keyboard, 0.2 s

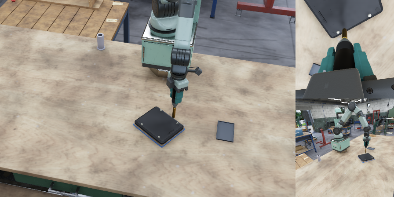R 157 1076 1128, 0 100 0, -43 0 90, 33. Camera 1249, 2 69 72, 100 -3 0

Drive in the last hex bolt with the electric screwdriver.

> a26 r1 w22 x32
